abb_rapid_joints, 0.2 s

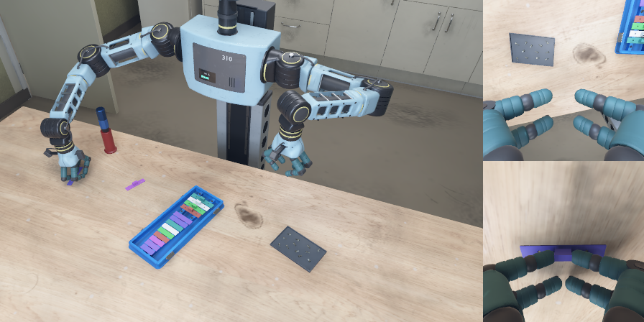R joints 57 62 -75 79 -94 73 -3, 481 -379 -3, -3 13 -99, -96 -29 0, 15, tips 19 -16 109, 19 15 109, -19 10 109, -19 -10 109. L joints 80 87 -67 126 -83 101 -61, 362 340 231, 0 0 -100, -18 -98 0, 23, tips 19 20 109, 19 -20 109, -19 -20 109, -19 20 109. Torso joints 659. Base. Camera 1151 543 987, -68 -29 -67, -42 91 3
T_ROB_R: MoveAbsJ [57.2,61.8,-75.2,78.7,-94.4,73.0,-2.8], vmax, fine, tool0;
T_ROB_R: g_MoveTo 14.8;
T_ROB_R: Set_thumb [18.6,-15.8,108.7];
T_ROB_R: Set_index [18.6,15.3,108.6];
T_ROB_R: Set_middle [-18.6,9.7,109.3];
T_ROB_R: Set_ring [-18.6,-9.7,109.2];
T_ROB_L: MoveAbsJ [79.5,86.8,-66.5,125.9,-82.8,100.9,-60.7], vmax, fine, tool0;
T_ROB_L: g_MoveTo 23.0;
T_ROB_L: Set_thumb [18.5,19.5,109.3];
T_ROB_L: Set_index [18.6,-19.7,109.0];
T_ROB_L: Set_middle [-18.6,-20.0,108.7];
T_ROB_L: Set_ring [-18.6,19.7,109.1];
Set_torso [659.3];
Set_base [0.0,0.0,0.0];

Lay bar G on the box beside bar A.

T_ROB_R: MoveAbsJ [56.8,61.6,-75.2,77.9,-93.8,72.6,-3.6], vmax, fine, tool0;
T_ROB_R: g_MoveTo 14.6;
T_ROB_R: Set_thumb [18.5,-15.6,108.6];
T_ROB_R: Set_index [18.6,13.9,108.6];
T_ROB_R: Set_middle [-18.6,6.8,108.3];
T_ROB_R: Set_ring [-18.6,-6.8,108.2];
T_ROB_L: MoveAbsJ [79.6,86.6,-66.5,125.7,-82.8,101.0,-60.6], vmax, fine, tool0;
T_ROB_L: Set_index [18.6,-19.3,109.1];
T_ROB_L: Set_middle [-18.6,-20.2,108.8];
T_ROB_L: Set_ring [-18.6,19.5,108.5];
Set_base [-0.1,0.1,0.0];
